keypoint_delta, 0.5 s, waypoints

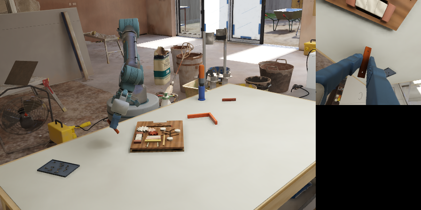R -233 605 1442, -38 91 -13, 3 -12 -99, 16. Base. Camera 713, -2 34 94, 100 5 0

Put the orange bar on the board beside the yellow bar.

R541509468636514470633508481 B500500500
